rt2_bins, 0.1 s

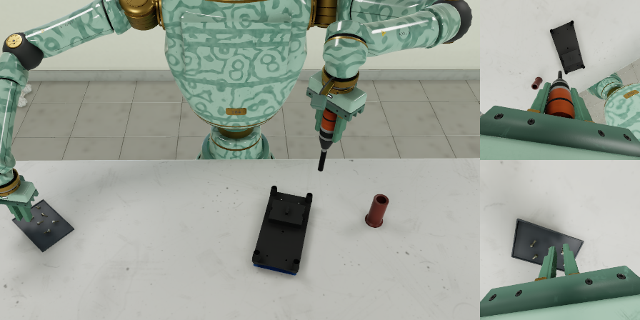R 435 -555 808, -1 0 -100, -16 -99 0, 14. L 444 193 1114, 0 0 -100, -75 -66 0, 37. Base. Camera 1160 -12 1772, -69 2 -72, 1 100 1

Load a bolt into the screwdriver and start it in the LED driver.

0 128 128 128 128 128 128 223 128 128 128 128 128 128 255 128 128 128
